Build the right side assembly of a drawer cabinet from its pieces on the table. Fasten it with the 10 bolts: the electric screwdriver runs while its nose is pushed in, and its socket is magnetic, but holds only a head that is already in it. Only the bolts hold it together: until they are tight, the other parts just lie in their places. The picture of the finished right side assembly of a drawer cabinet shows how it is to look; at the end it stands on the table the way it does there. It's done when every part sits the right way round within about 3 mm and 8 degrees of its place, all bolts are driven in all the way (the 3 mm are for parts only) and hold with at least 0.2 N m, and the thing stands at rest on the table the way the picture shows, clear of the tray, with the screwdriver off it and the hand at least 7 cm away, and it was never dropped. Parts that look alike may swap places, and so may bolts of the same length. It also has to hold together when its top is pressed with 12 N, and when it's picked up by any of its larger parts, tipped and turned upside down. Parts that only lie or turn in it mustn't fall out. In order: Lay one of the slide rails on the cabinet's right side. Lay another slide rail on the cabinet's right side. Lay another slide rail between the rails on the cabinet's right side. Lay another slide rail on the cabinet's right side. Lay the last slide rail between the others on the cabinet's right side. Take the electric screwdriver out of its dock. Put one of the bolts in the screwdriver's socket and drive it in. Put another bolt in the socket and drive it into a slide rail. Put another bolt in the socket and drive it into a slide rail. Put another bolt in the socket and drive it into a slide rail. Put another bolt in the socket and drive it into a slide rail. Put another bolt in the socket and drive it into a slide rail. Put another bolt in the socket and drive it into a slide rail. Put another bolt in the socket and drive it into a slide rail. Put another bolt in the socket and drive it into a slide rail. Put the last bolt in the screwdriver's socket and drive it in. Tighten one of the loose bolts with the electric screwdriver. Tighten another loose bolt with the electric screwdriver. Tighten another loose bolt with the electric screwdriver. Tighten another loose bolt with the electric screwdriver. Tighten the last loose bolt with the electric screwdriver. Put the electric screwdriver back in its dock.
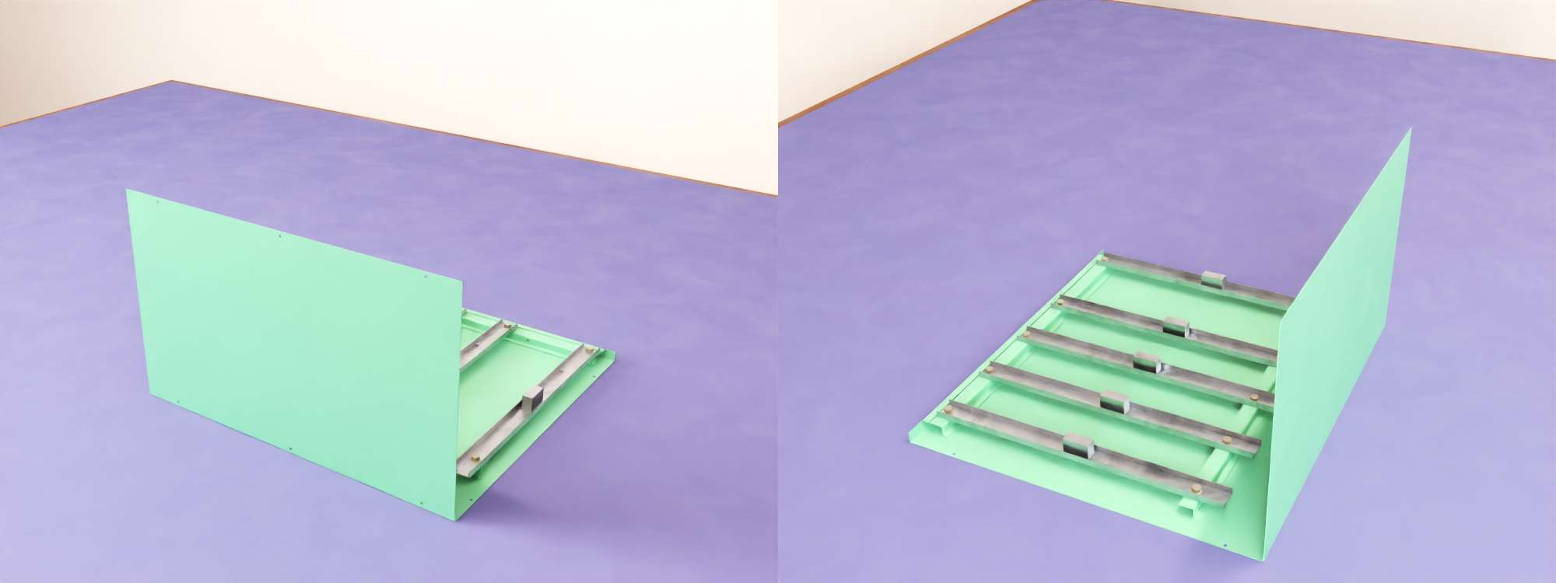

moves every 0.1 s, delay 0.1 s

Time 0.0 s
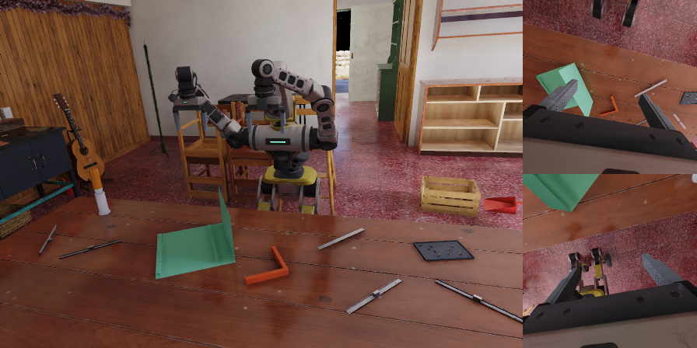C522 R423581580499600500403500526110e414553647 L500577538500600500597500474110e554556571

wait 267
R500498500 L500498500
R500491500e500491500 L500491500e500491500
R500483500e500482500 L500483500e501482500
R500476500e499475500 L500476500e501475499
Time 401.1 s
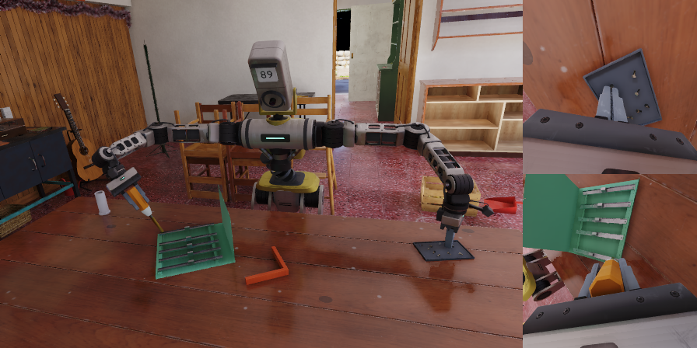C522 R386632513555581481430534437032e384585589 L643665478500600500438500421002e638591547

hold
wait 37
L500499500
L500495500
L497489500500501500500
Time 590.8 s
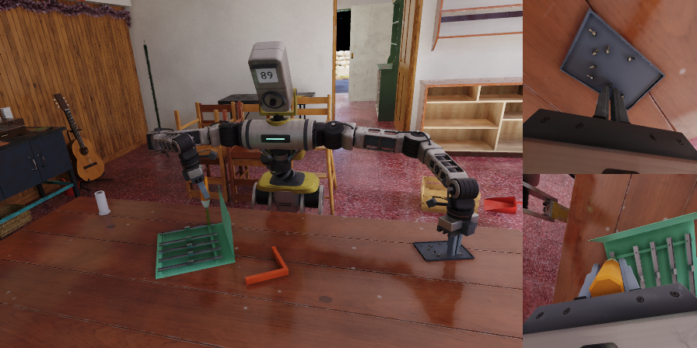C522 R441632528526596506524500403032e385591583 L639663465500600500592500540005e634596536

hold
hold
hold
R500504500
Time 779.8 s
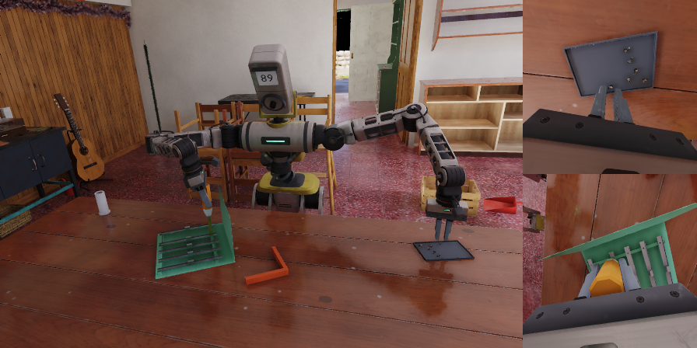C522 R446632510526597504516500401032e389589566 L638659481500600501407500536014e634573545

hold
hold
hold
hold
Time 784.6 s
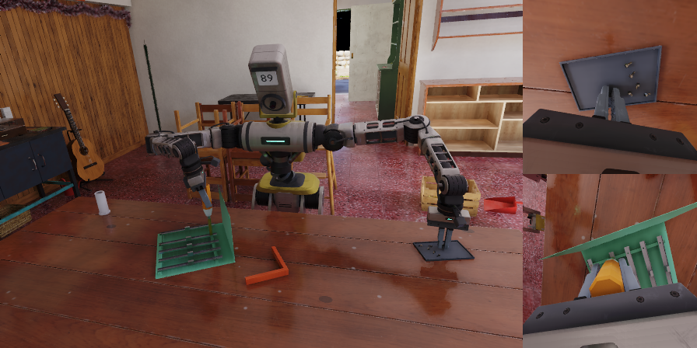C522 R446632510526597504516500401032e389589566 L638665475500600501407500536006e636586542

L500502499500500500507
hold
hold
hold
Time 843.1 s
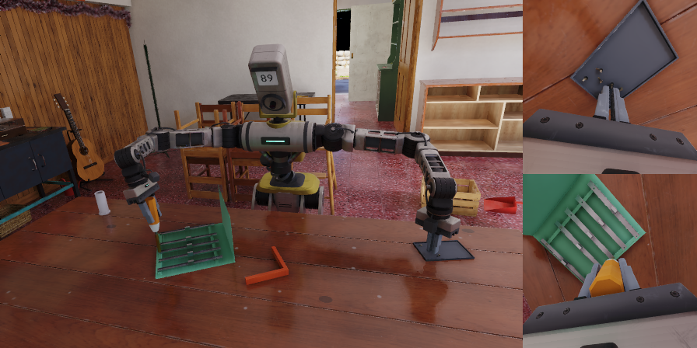C522 R406631485525597493473500404032e392585561 L625663468499600500556501417005e635598539

hold
R500499500
hold
hold
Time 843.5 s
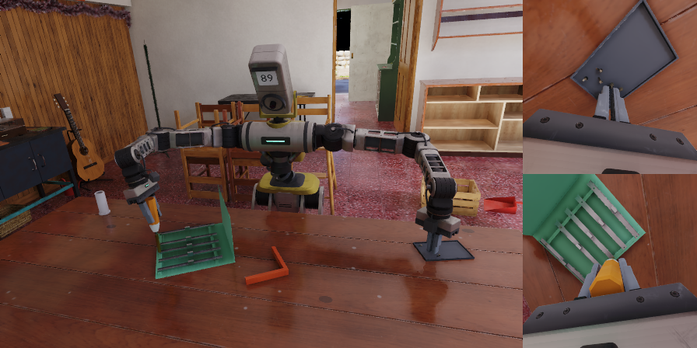C522 R406631485525597492473499404032e392585561 L625663468499600500556501417005e635598539

hold
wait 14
R499499501
R499500502
R499500502
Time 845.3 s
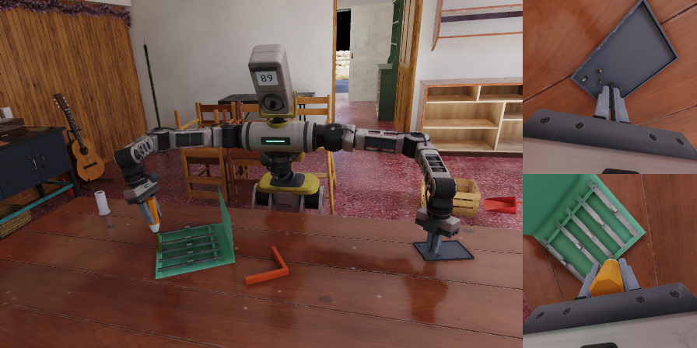C522 R405631485525597493473500404032e392585561 L625663468499600500556501417005e635598539

R499500502
hold
hold
hold
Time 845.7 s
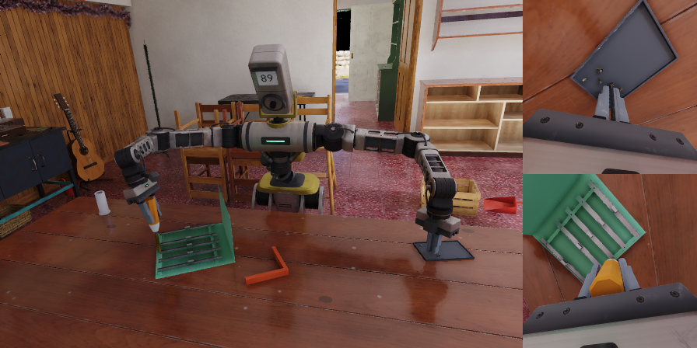C522 R405631485525596492473499404032e392585562 L625663468499600500556501417005e635598539

hold
Re500504499
hold
hold
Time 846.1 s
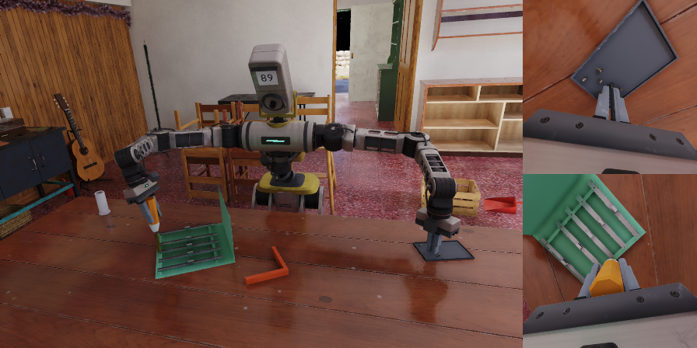C522 R405631486525596492473499404032e392586562 L625663468499600500556501417005e635597539

hold
hold
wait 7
R501500500
R502501500
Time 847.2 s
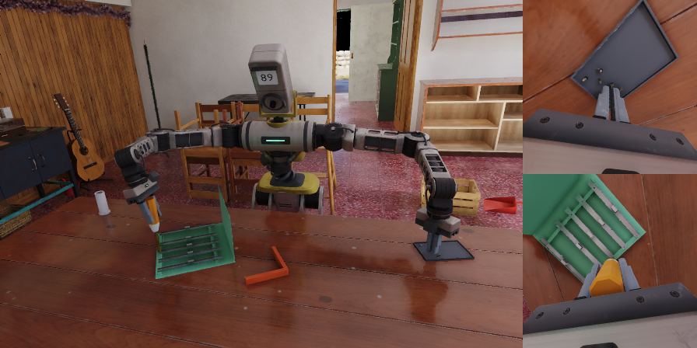C522 R405631486525596492473499404032e392586562 L625663468499600500556501417005e635597539

R502501500
R502501500
hold
hold
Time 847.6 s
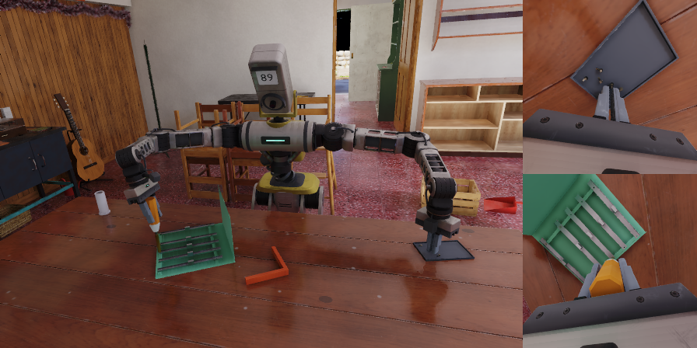C522 R406631485524597492473499404032e392586562 L625663468499600500556501417005e635597539

hold
hold
Re500505499
hold
R501501501
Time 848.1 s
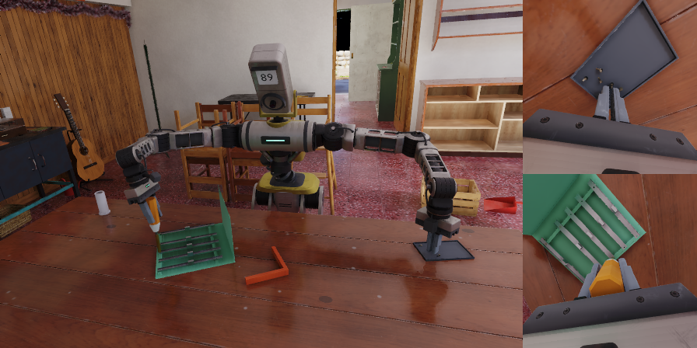C522 R406631485524597492473499404032e392587561 L625663468499600500556501417005e635597539

hold
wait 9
R500501500
R499501500
R498501500
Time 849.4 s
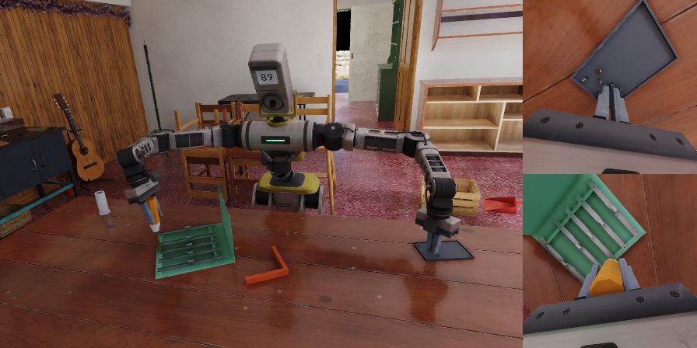C522 R406631485524597492473499404032e392587561 L625663468499600500556501417005e635597539

hold
R499501500
R499501500500500500500
hold
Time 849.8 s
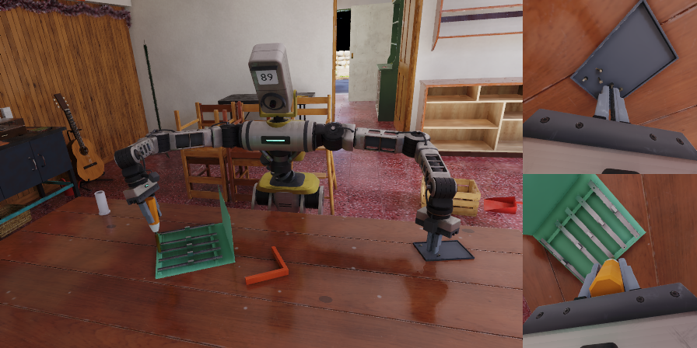C522 R405631485525597492473499404032e392587561 L625663468499600500556501417005e635597539

hold
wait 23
R500502499
R501503499
R501505499
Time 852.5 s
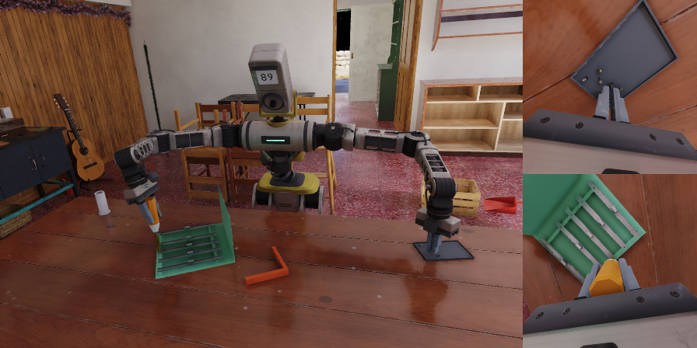C522 R405632485525597492473499404032e392587561 L625663468499600500556501417005e635597539

R501506499
R500507499
hold
hold
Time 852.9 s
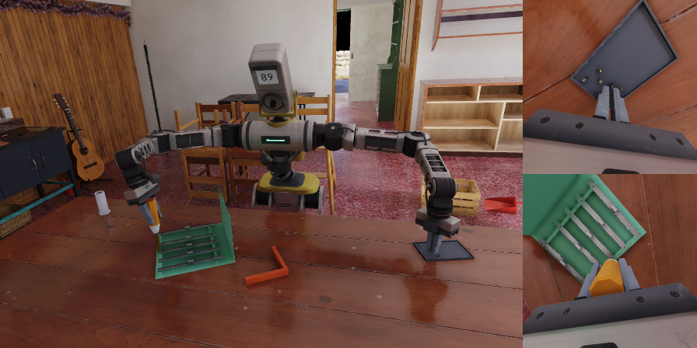C522 R405632485524597492473499404032e392587561 L625663468499600500556501417005e635597539

hold
hold
hold
hold
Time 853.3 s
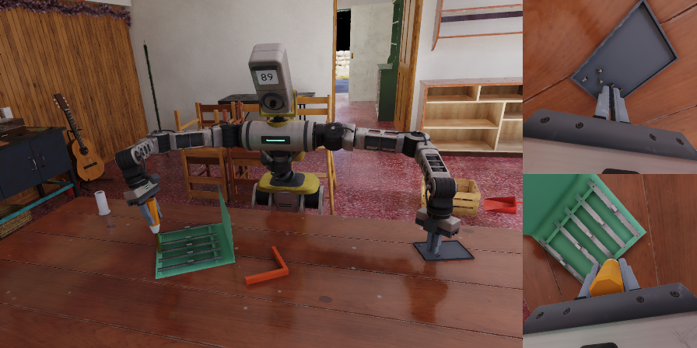C522 R405632485524597493473500404032e392587561 L625663468499600500556501417005e635597539

R500506499
hold
hold
hold
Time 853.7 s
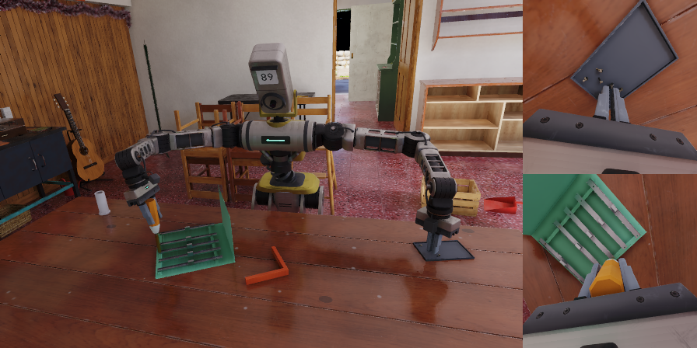C522 R405633485525597493473500404032e392587561 L625663468499600500556501417005e635597539

hold
R500504499
R500500499
R500498499
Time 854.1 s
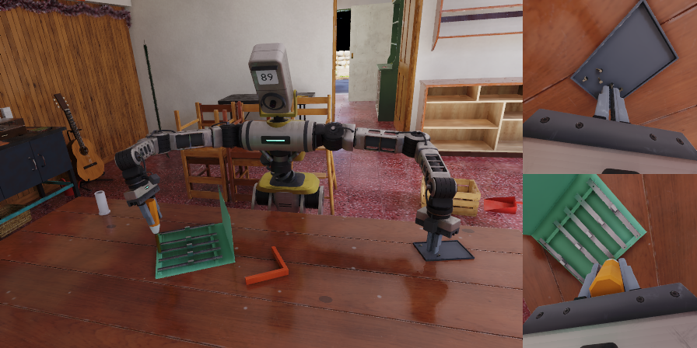C522 R405632485525597493473500404032e392587561 L625663468499600500556501417005e635597539

hold
hold
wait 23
L500501500
L500503499
